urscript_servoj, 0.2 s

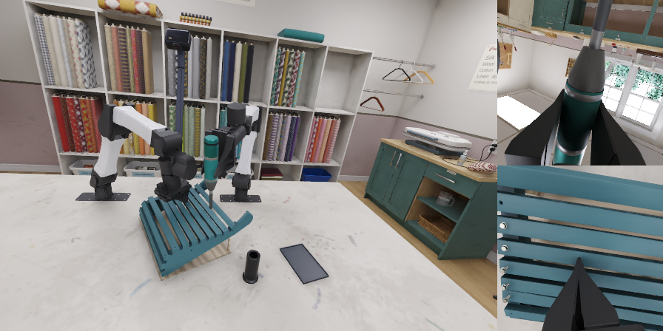R joints 53 28 75 76 81 97, 251 63 106, -11 11 -99, 70 71 0, 0. L joints 19 -22 116 9 80 -1, 423 143 297, 85 -48 -21, 49 87 -3, 37. Camera 990 135 556, -91 18 -37, 15 98 11
servoj([0.9174, 0.4827, 1.3158, 1.3249, 1.4191, 1.6965]) # right
rq_move(255) # right
servoj([0.3340, -0.3901, 2.0272, 0.1535, 1.3945, -0.0120]) # left
rq_move(128) # left

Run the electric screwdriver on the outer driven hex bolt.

rq_move(162) # left
